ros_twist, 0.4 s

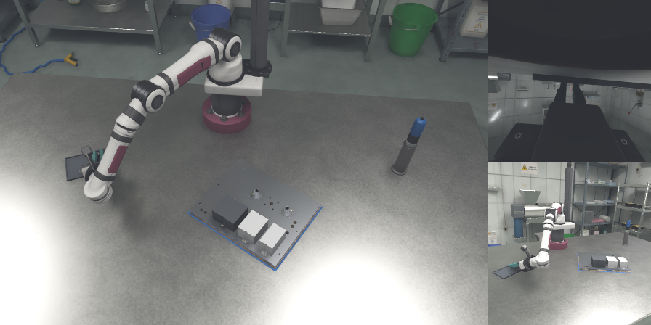R 232 -380 18, -84 -40 -38, 43 -90 0, 11. Camera 1034 167 965, -65 -7 -76, -10 99 0

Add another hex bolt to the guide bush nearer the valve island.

twist: {linear: {x: 0.001, y: -0.004, z: -0.009}, angular: {x: 0.00, y: 0.00, z: 0.00}}
gripper: {position: 0.011}
